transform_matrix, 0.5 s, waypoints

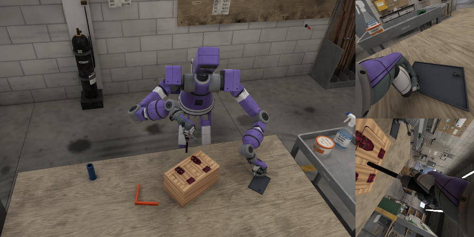R 572 -118 378, 93 -15 -32, 14 99 -7, 0, tips 65 96 78, 21 30 73, 6 27 62, -12 24 57. L 512 373 5, 28 3 -96, 8 -100 -1, 0, tips 18 -40 105, 19 -54 107, 7 -45 63, -10 -42 56. Base. Camera 1588 -211 1386, -76 3 -64, 1 100 3
right matrix: -0.330 0.137 0.934 0.572 -0.019 0.988 -0.152 -0.118 -0.944 -0.068 -0.324 0.378; gripper: 0.000; thumb: 0.065 0.096 0.078; index: 0.021 0.030 0.073; middle: 0.006 0.027 0.062; ring: -0.012 0.024 0.057
left matrix: 0.958 0.081 0.276 0.512 0.076 -0.997 0.028 0.373 0.277 -0.006 -0.961 0.005; gripper: 0.000; thumb: 0.018 -0.040 0.105; index: 0.019 -0.054 0.107; middle: 0.007 -0.045 0.063; ring: -0.010 -0.042 0.056
base: 0.000 0.000 0.000

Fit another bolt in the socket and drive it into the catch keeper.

right matrix: -0.334 0.137 0.933 0.571 -0.019 0.988 -0.152 -0.118 -0.942 -0.068 -0.328 0.378; thumb: 0.065 0.095 0.080; index: 0.021 0.029 0.068; middle: 0.005 0.029 0.059; ring: -0.012 0.026 0.053
left matrix: 0.960 -0.020 0.278 0.509 -0.021 -1.000 0.000 0.368 0.278 -0.006 -0.961 0.012; gripper: 0.001; thumb: 0.018 -0.043 0.104; index: 0.020 -0.051 0.105; middle: 0.007 -0.045 0.064; ring: -0.011 -0.042 0.056
